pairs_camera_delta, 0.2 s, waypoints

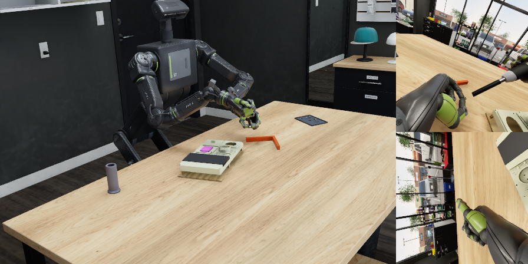R 251 -125 1866, 95 -23 -19, 10 86 -50, 0, tips 65 95 80, 22 37 74, 5 32 69, -11 31 68, -28 42 73. L 238 -14 2063, -8 78 -63, -98 4 18, 0, tips 18 -39 106, 19 -52 108, 7 -44 67, -10 -41 60, -21 -40 54. Base. Camera 731, -6 -94 -32

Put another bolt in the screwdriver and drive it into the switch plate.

R: position x=+2 y=+2 z=+8 rotation rx=+0.3 ry=-0.1 rz=+0.3 thumb thumb_x=-1 thumb_y=+0 thumb_z=+0 index index_x=+0 index_y=+2 index_z=-5 middle middle_x=+0 middle_y=+3 middle_z=-6 ring ring_x=+0 ring_y=+2 ring_z=-4 little little_x=+0 little_y=+0 little_z=-1 | L: position x=+0 y=+0 z=+0 thumb thumb_x=+0 thumb_y=-3 thumb_z=-1 index index_x=+1 index_y=+2 index_z=-1 middle middle_x=+0 middle_y=+0 middle_z=+0 ring ring_x=+0 ring_y=+0 ring_z=+0 little little_x=+0 little_y=+0 little_z=+0
